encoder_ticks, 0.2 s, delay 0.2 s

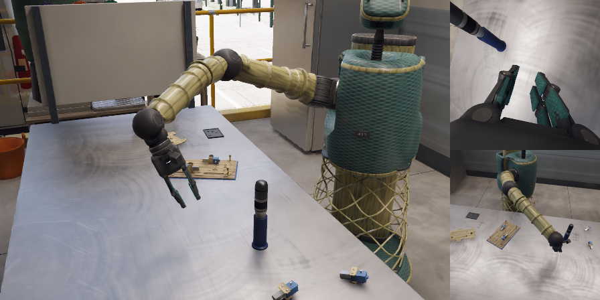R joints 117 29 34 48 -16 -82 -44, 962 -361 149, -5 46 -89, 65 -66 -38, 34. Torso joints 455. Base. Camera 1883 200 750, -83 -40 -39, -43 90 -1
3378,2383,2432,2599,1866,1120,1545,34,455,0,0,2048

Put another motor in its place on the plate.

3329,2367,2514,2602,1932,1263,1483,34,455,0,0,2048
